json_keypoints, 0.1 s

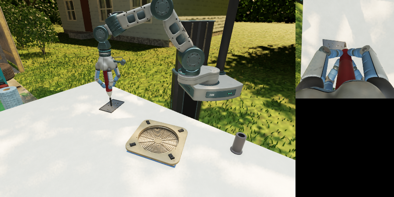R 52 -569 188, -4 -1 -100, 29 -96 0, 27, tips 0 -20 156, 24 0 157, 0 26 156, -23 0 157. Base. Camera 879 -498 523, -87 15 -47, 17 98 0
{"arm": {"points": [56.2, -567.8, 308.4, 45.2, -546.2, 188.5, 58.9, -591.3, 188.4], "thumb": [0.0, -20.4, 156.0], "index": [24.3, 0.0, 156.6], "middle": [0.0, 25.7, 156.4], "ring": [-22.5, 0.0, 157.2]}, "base": [0.0, 0.0, 0.000]}

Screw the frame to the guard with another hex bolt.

{"arm": {"points": [20.6, -594.6, 302.2, 9.3, -583.2, 182.2, 25.0, -611.7, 182.4], "thumb": [0.0, 2.5, 143.0], "index": [-14.2, 0.0, 130.8], "middle": [2.0, -11.3, 132.4], "ring": [16.3, -1.0, 131.6]}}
